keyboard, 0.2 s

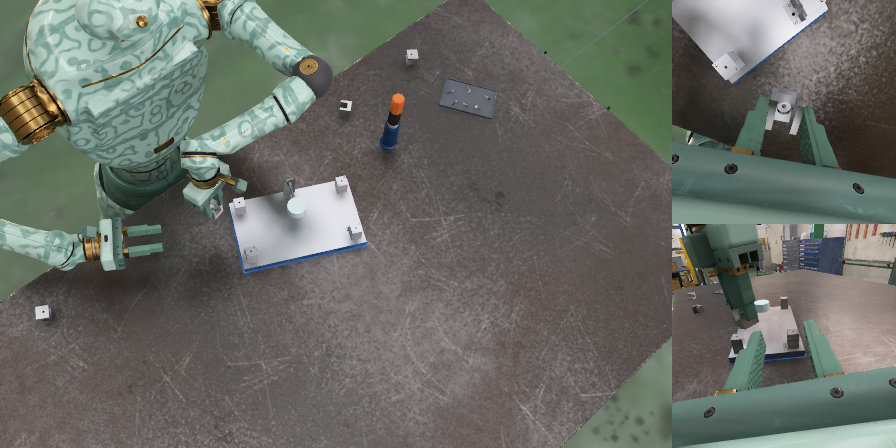R -311 1622 715, 98 3 18, 18 -17 -97, 40. L -193 1642 809, 5 100 -8, -55 -4 -84, 30. Base. Camera 1795, 5 90 42, 100 -6 0

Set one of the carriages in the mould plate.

L> d21 f17 w31 i2 e18 x30
